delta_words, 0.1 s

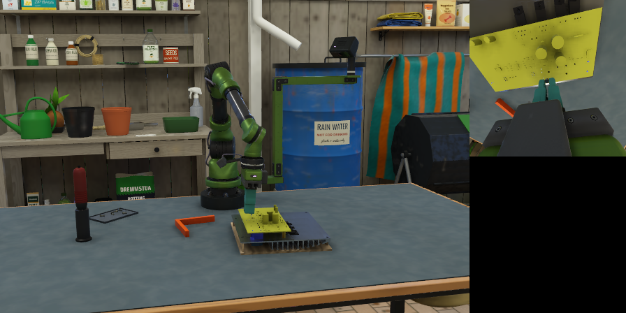R 37 414 1485, -7 100 0, 10 1 -100, 8. Camera 510, 0 17 99, 100 1 0

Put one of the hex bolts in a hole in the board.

R right 3 down 10 near 3 tipright 1 close 8
